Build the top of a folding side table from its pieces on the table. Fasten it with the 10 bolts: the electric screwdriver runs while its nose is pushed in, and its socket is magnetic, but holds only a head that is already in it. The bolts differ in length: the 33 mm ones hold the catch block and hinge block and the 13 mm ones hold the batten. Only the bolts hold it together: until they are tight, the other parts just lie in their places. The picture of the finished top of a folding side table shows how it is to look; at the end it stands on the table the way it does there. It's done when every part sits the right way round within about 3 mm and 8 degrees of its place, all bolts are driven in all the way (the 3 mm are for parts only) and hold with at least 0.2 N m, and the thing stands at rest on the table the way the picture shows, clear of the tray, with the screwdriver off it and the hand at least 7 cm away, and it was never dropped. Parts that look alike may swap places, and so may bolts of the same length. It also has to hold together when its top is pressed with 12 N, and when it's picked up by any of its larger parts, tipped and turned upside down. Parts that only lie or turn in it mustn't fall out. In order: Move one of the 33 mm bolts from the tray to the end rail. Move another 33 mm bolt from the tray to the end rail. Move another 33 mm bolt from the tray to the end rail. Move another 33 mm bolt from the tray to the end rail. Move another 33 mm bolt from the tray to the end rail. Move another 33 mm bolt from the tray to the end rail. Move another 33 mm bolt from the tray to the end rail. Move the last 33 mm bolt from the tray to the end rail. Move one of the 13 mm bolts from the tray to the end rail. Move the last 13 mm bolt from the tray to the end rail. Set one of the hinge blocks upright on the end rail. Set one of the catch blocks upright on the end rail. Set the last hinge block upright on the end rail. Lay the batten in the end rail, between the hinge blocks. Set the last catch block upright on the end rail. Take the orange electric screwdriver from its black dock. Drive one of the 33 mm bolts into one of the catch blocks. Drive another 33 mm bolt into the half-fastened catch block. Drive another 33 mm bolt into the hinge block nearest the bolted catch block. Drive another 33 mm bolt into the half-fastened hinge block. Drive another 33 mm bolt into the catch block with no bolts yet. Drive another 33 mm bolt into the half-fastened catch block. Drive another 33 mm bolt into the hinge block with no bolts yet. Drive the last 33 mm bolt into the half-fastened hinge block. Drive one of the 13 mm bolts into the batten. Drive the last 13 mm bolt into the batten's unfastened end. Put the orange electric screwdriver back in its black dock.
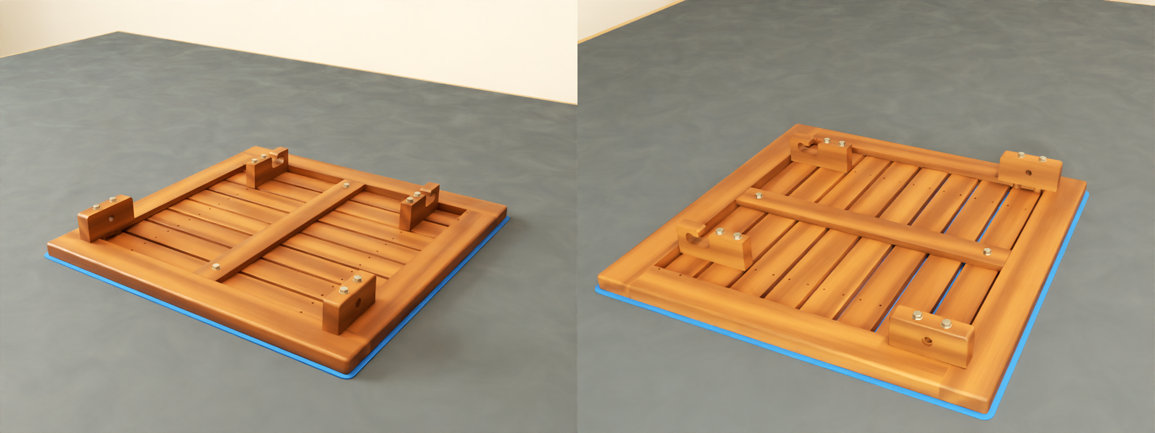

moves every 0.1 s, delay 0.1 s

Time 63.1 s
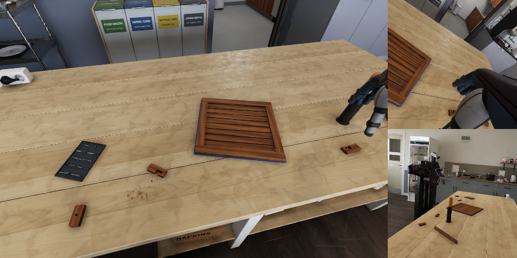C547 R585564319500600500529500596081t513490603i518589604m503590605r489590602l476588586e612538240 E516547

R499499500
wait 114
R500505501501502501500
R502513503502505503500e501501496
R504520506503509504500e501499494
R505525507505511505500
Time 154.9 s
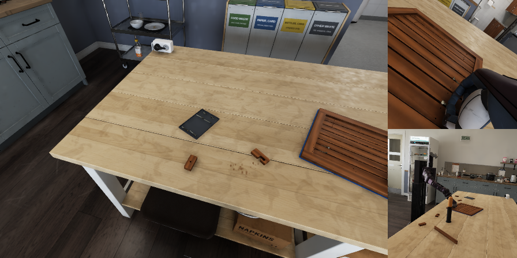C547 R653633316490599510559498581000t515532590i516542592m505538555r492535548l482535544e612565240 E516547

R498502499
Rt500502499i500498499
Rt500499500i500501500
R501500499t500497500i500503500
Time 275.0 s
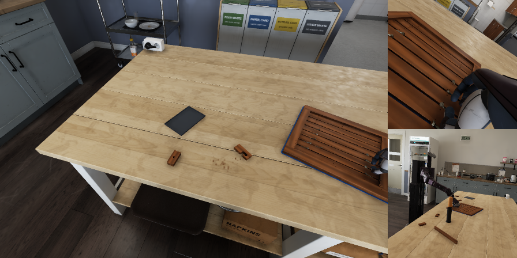C547 R642629327490599509558498581004t515527590i515552592m506537562r491533555l482533550e611564245 E516547

R499471499e504485495
R499472500
R499477499
R499485499
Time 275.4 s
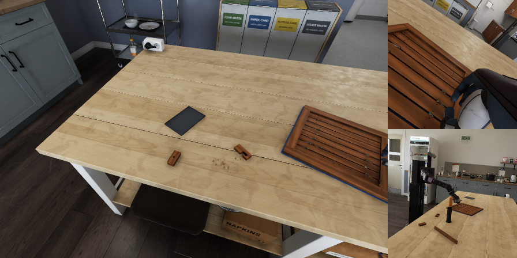C547 R642617327490599510558498581004t515527590i515552592m506537562r491533555l482533550e612559242 E516547

R499492500
hold
hold
hold
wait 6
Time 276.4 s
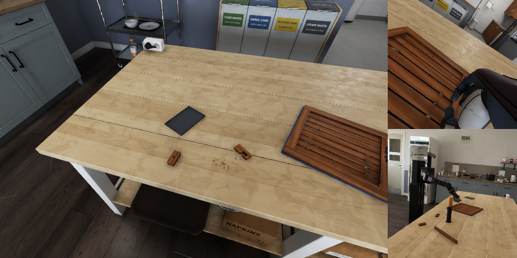C547 R642615327490599510558498581004t515527590i515552592m506537562r491533555l482533550e612557241 E516547

hold
R499497499
R499493499e500494500
R499486499e500487500
R498480500e500480501
R498474500e500475501
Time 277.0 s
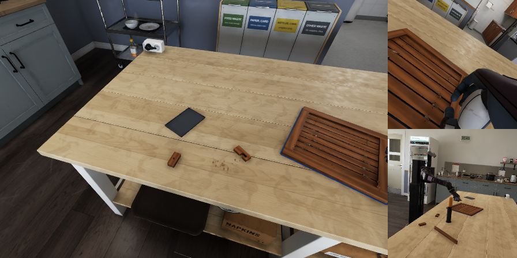C547 R642615327490599509558498581004t515527590i515552592m506537562r491533555l482533550e612556241 E516547

R499470500e500470500
R499467499e500467500
R498466499e500467500
R499466499e499468500
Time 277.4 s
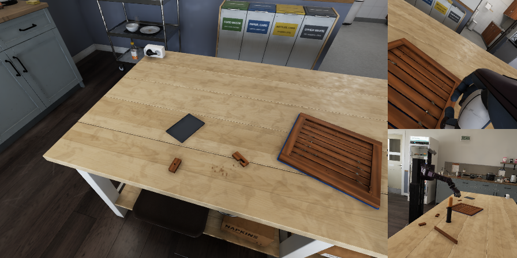C547 R642612327490599510558498581004t515527590i515552592m506537562r491533555l482533550e612554241 E516547

R499468499e499470501
R499473499e499474501
R499478500e499480501
R499486500
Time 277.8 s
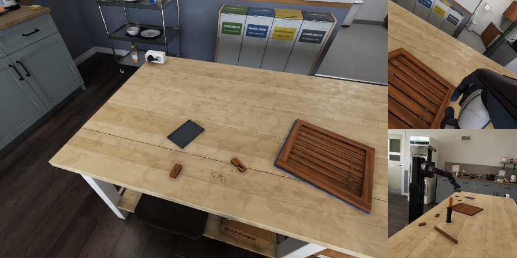C547 R642609327490599510558498581004t515527590i515552592m506537562r491533555l482533550e613551241 E516547

R498493500e499494500
hold
hold
R499498499
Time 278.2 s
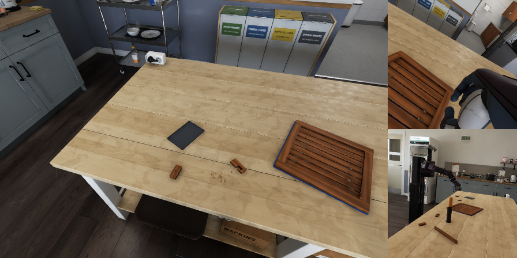C547 R642606327490599510558498581004t515527590i515552592m506537562r491533555l482533550e612548241 E516547

hold
hold
B499502499
B497507495
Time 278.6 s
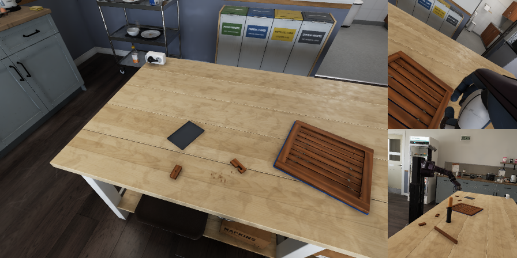C547 R642606327490599510558498581004t515527590i515552592m506537562r491533555l482533550e612548241 E516547

B495513489
B492520484
B490527479
B487534474
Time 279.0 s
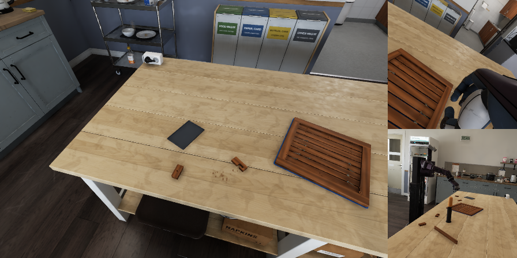C547 R642606327490599509558498581004t515527590i515552592m506537562r491533555l482533550e613548242 E516547

B485539470
B483544466
B482550462
B481554458
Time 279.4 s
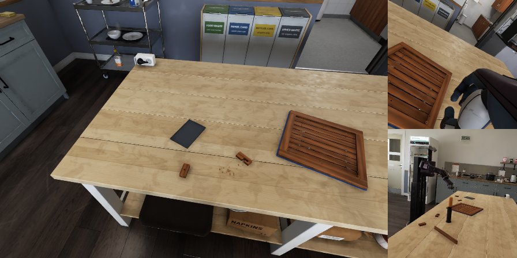C547 R642606327490599510558498581004t515527590i515552592m506537562r491533555l482533550e614548243 E516547

B479559454
B478562452
B477565451
B477567449
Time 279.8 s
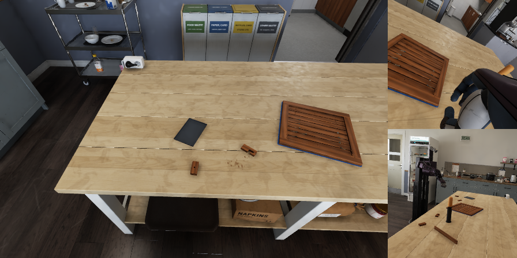C547 R642606327490599510558498581004t515527590i515552592m506537562r491533555l482533550e615548244 E516547

B477567448
B476568447
B476568448
B476567449
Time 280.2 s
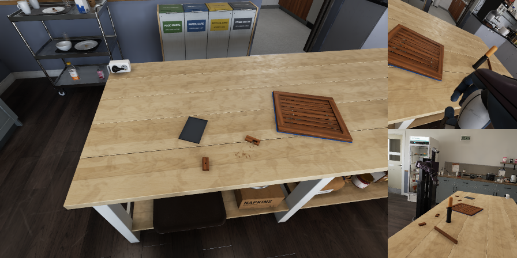C547 R642606327490599510558498581004t515527590i515552592m506537562r491533555l482533550e616548244 E516547

B477565449
B478563451
B478561453
B480556457
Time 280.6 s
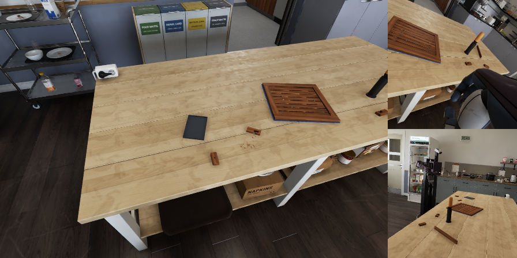C547 R642606327490599510558498581004t515527590i515552592m506537562r491533555l482533550e616548244 E516547

B481552459
B482548463
B484543467
B486537471
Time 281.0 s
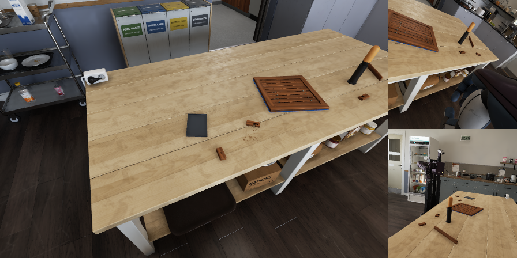C547 R642606327490599510558498581004t515527590i515552592m506537562r491533555l482533550e615548243 E516547

R499500501 B488531476
B491525481
B494518486
B496511491
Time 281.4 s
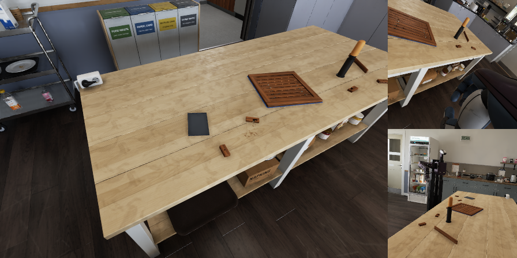C547 R642605327490599510558498581004t515527590i515552592m506537562r491533555l482533550e614549242 E516547

hold
hold
hold
hold
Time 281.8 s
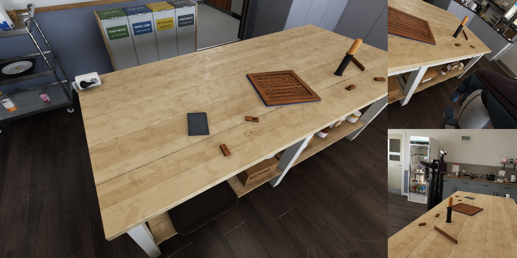C547 R642606327490599510558498581004t515527590i515552592m506537562r491533555l482533550e612548241 E516547

hold
hold
hold
hold
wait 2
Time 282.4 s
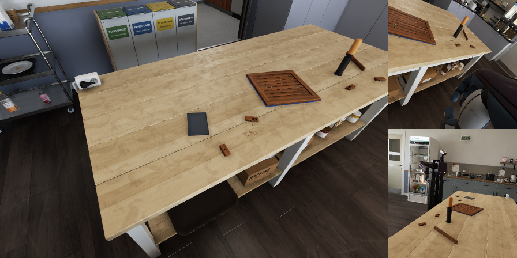C547 R642606327490599510558498581004t515527590i515552592m506537562r491533555l482533550e612548241 E516547

hold
R497498500
R491495502500498498500
R482494504499496496500
R470499506499495494500
R461506509499493492500
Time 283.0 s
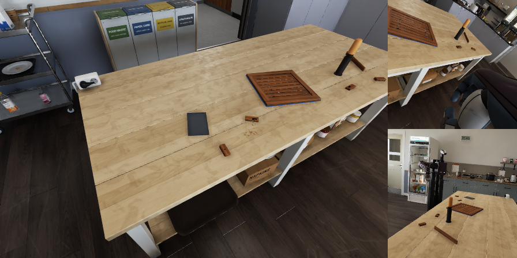C547 R639605328493599509556497583004t515527590i515552592m506537562r491533555l482533550e612547241 E516547

R455511511499491490500
R453513512498490490500
R452513512498490490500e494500518
R452513512498490490500
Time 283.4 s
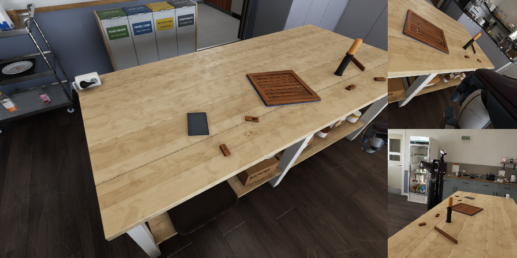C547 R621609333506600507544492589004t515527590i515552592m506537562r491533555l482533550e612548244 E516547

R452512512499490490500
R452513512498491490500t500499500i500501500
R452513512498491490500
R451513512499490490500t499496500i499504500e484504530
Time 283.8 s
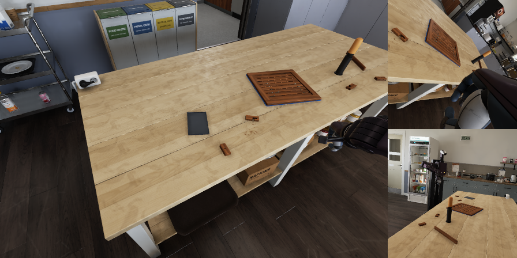C547 R602613338520598506530488595004t515527590i515552592m506537562r491533555l482533550e608548254 E516547

R452513510499490490500
R452513510498490490500t499494501i499506500
R452514511498490490500
R453513512498491489500t499493500i499506500e471507533
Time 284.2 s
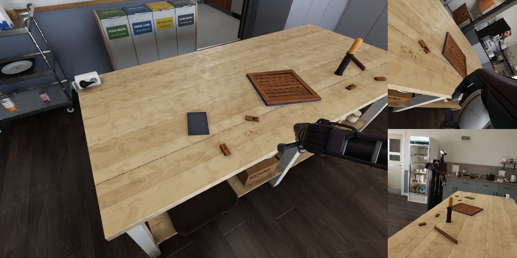C547 R580620344535593508512487599013t514522591i514558592m506537562r491533555l482533550e597552271 E516547

R453512511499491489500t499493501i499506500
R452513511499490490500t499494500i499506500e466508530
R452514510498490490500t499489504i499514507
R453512511498490490500t500486510i499519513
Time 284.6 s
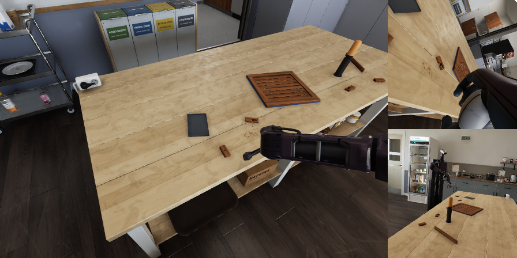C547 R563627349546588511498489599023t513515591i513564592m506537562r491533555l482533550e587557281 E516547

R453512510499490490500t500481512i500519510e459510524
R453513510499490490500t503483507
R452513510498491489500t501490502i501505500
R453513510498491490500t499497500
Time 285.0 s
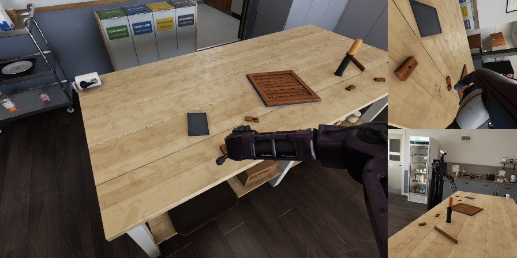C547 R543631354557581516482493598055t513494604i512587604m506537562r491533555l482533550e570560291 E516547

R458514509499491491500t498498500
R465515507500492493500
R475517505500495495500e475522500
R484519503500497496500e485526496
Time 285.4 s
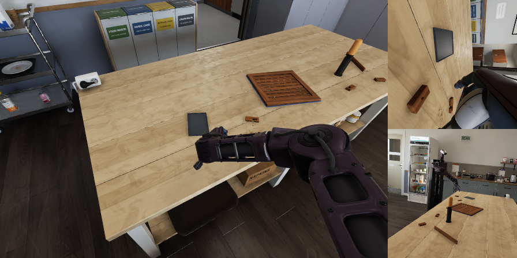C547 R526638358565573522470498595061t513489603i513589604m506537562r491533555l482533550e552567296 E516547

R492519501500498498500e492526494
R496516499
R499509499e499512496
hold
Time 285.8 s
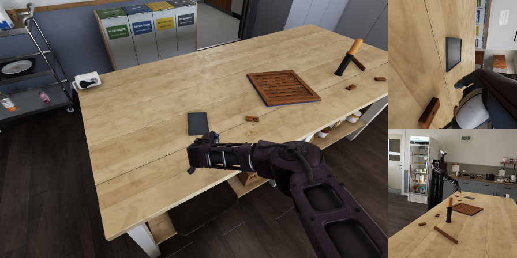C547 R522645359567571524467500594061t513489603i513589604m506537562r491533555l482533550e547577294 E516547

R500500499
hold
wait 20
Rt500504502i500498501
R504503503t500506501i500495501
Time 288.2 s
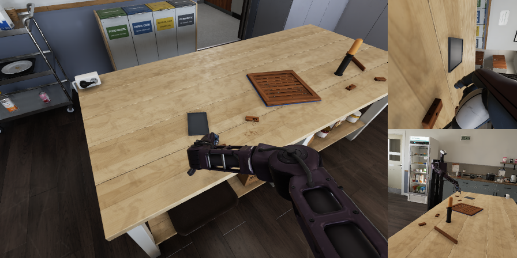C547 R522645359567571524467500594061t513490603i513589604m506537562r491533555l482533550e547578293 E516547

R511509507500499500500t500506501e505511495
R514513509i500495501e506517492
R514514508500499500500t500506501i500493501e503518491
R510512505500499500500t500512501i500488502m500500498r500500498l500500498
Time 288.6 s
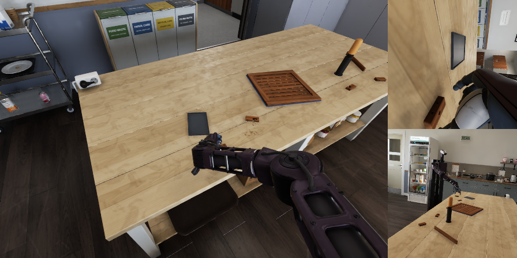C547 R525649362566571524466500594051t513496604i513583605m506537562r491533555l482533550e549582292 E516547

R507510502t500516501i500485501m500500497e500511494
R505508501t500497499i499504499m499500501r500500501l500500501
R504506501t500491499r500500501l500500501e500509496
R502504501t501490499i500510499m500500502l500500501
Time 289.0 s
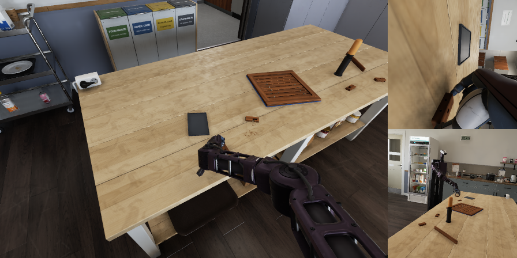C547 R529654364566571524465500594036t512506605i513573607m505537560r491533554l482533549e549588289 E516547

Rt500496499i500503499
Rt500499500
Rt500502500i500498500
Rt500506500i500494500
Rt500505500
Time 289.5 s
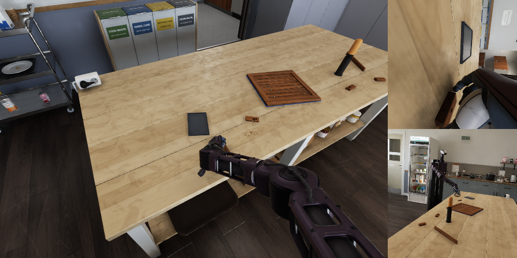C547 R530655364566571525465500594048t513498604i512581605m505537562r491533555l482533550e549589288 E516547

Rt500505500i500495500
Rt500505500i500495500
Rt500510500i500490500m500500498r500501498l500501499
Rt499500500i500501500m499500500r500501500l500500501
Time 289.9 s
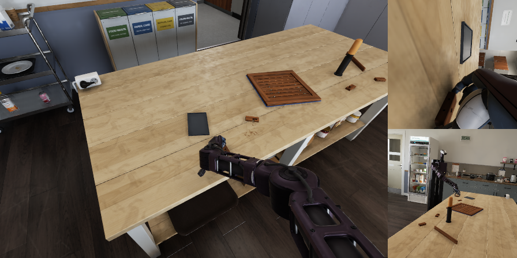C547 R530655364566571525465500594038t513505604i513573605m505537562r491533555l482533550e548589288 E516547

Rt500498500i500503500m500500501r500500501l500500501
Ri501500500m500500501
Rt501506500i501492500m500500499r501500500l500500499
Rt501513499i501486499m500500497r500500498l501500498
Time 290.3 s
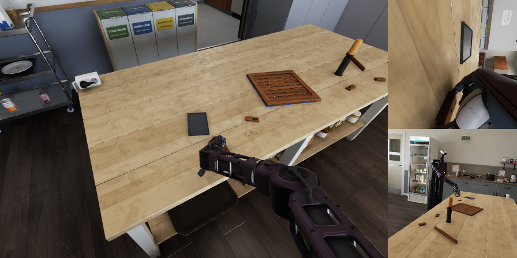C547 R530655364566571525465500594037t513505605i513573605m505537563r491534555l482533550e548589288 E516547

Rt501516499i501484499
Rt500515499m500500497r500500497l501500498
Rt500516498i501484498m500500497l501500498
Ri501484498r500500498l500500498
Rm500500497r500500498l500500498
Rr500500498l500500498
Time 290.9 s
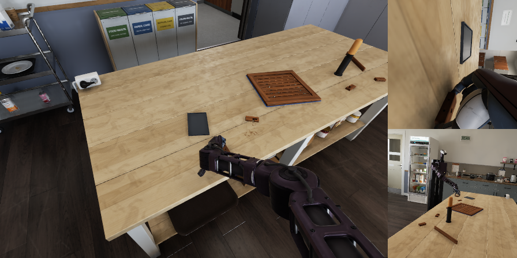C547 R530655364566571525465500594033t513508604i513569605m505537557r492534552l483533546e548589288 E516547

Rm500500498r500500498
Rm500500498r500500498l500501498
R500500499r500501498
Rm500501498e501504498
Rl500501499
R499499499t501516499r500501499
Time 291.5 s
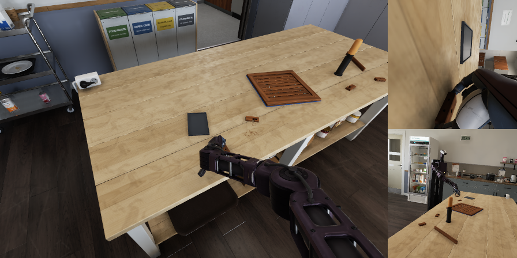C547 R530655364566571525465500594033t513508604i513569605m505537554r492534548l482534544e549589288 E516547

hold
hold
Rr499501499
R500498499
R500496499
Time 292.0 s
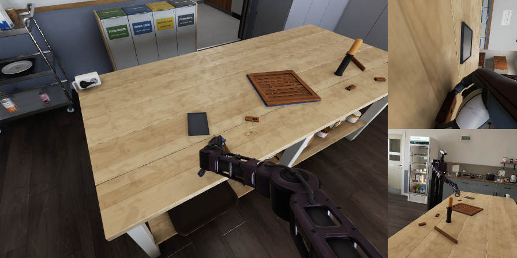C547 R530655364566571525465500594033t513507605i513569605m505538553r492535547l482535543e549590288 E516547

R500494500
R499493500
R499495499
R500497499
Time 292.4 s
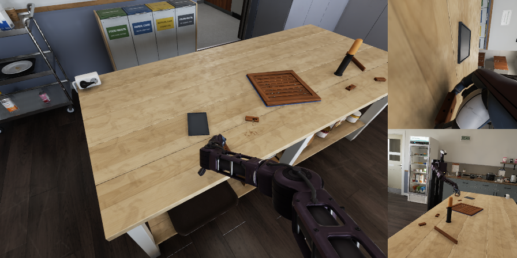C547 R530653364566571525465500594033t513507605i513569605m505538553r491536547l482535543e550589288 E516547

hold
hold
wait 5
R499499499
R499494499e499494500
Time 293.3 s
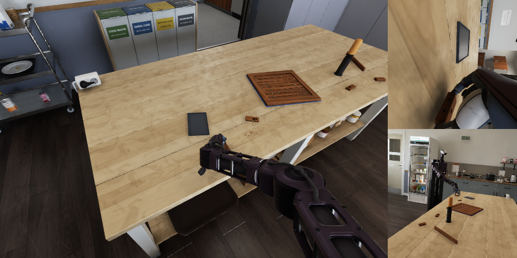C547 R530652364566571525465500594033t513507605i513569605m505538553r491536547l482535543e551588288 E516547

R499485500e499485500
R499479500e499480500
R499480499e499481500
R500486499
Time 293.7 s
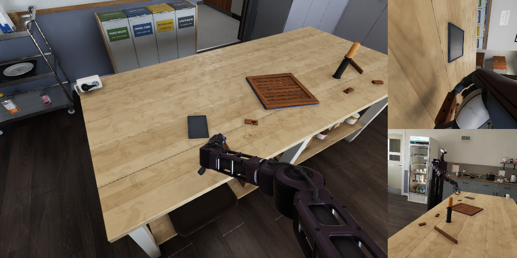C547 R530652364566571525465500594033t513507605i513569605m505538553r491536547l482535543e550589288 E516547

hold
hold
hold
R499499499
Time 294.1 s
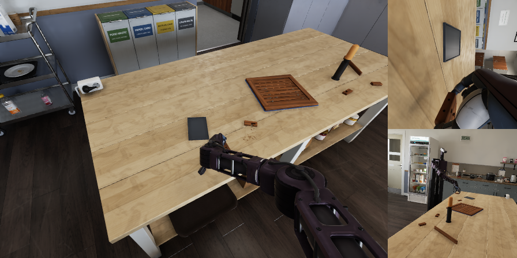C547 R530652364566571525465500594033t513507605i513569605m505538553r491536547l482535543e551588288 E516547

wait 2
R499497499500501501500
R499491499500502504500
R500489499500503508500
R501494499501504511500e510495499
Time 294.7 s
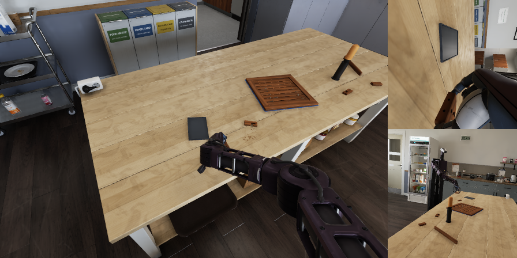C547 R530649363562575523468498595033t513507605i513569605m505538553r491536547l482535543e554587289 E516547

R501498500501506514500
R501500499501507516500
R501500499501506517500
R501500498501506517500
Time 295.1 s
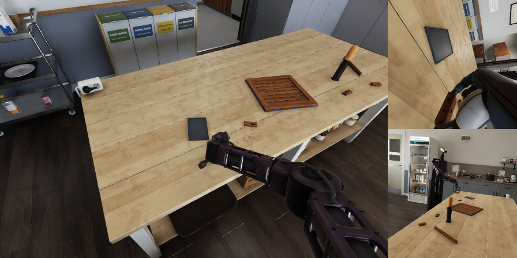C547 R530650363548585520476491597033t513507605i513569605m505538553r491536547l482535543e557587287 E516547

R501500498500507517500
R501500499500507517500
R501500499501507517500
R502500498501506517500
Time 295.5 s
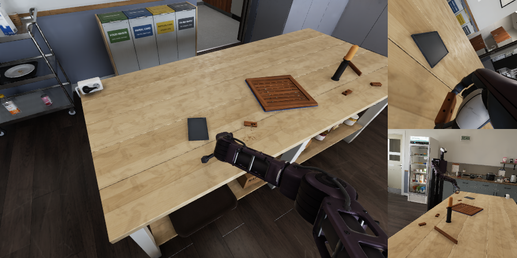C547 R530651363527595516489486598033t513507605i513569605m505538553r491536547l482535543e562589285 E516547

R502500498501506517500
R501501498501507517500e510504493
R501502498501507517500
R501501499501507517500
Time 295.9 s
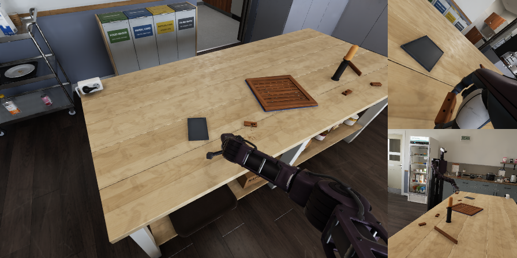C547 R530652362504599516503484599033t513507605i513569605m505538553r491536547l482535543e567591281 E516547

R501501498501506517500
R501501498501506517500
R502502498501507517500
R501502499501507517500
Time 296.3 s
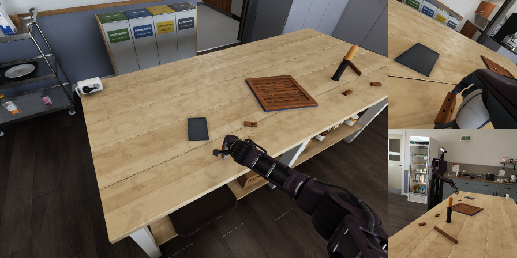C547 R530652362480596518516485598033t513507605i513569605m505538553r491536547l482535543e570594277 E516547

R501502498501507517500
R501502498501507517500
R501502498501507517500
R501503498501507517500
